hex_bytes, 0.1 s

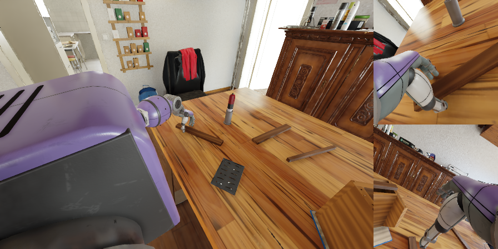R 551 224 -198, 40 85 35, 76 -52 39, 96, tips 15 -12 123, 21 106 124, 4 106 125, -13 107 122. L 4 503 676, 0 100 0, -57 0 -82, 60, tips 15 -9 124, 24 -84 126, 6 -84 125, -10 -40 66. Base. Head 63 36. Camera 527, 0 58 81, 100 0 0

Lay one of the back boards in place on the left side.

8008008008008008000008008008008008008008008008008008008008037FF8227FF8027F35F6800800800800800800800800800800800800800800800800800
